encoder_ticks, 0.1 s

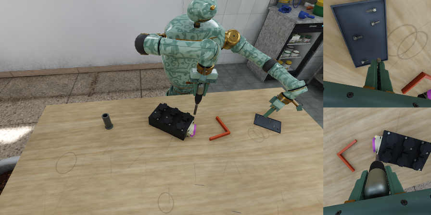R joints 129 19 -97 83 -107 115 34, 547 -77 282, 5 -1 -100, -16 -99 0, 34. L joints 61 55 -38 85 122 -118 -88, 547 369 66, 1 -32 -95, 55 -79 27, 3. Torso joints 215. Base. Camera 1116 -328 797, -69 8 -72, 12 99 1
3514,2269,943,2992,826,3353,2435,34,2743,2676,1621,3011,3442,709,1046,3,215,0,0,2048

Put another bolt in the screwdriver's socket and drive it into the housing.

3511,2232,971,3029,832,3351,2514,24,2733,2694,1604,3041,3477,784,1248,4,215,0,0,2048
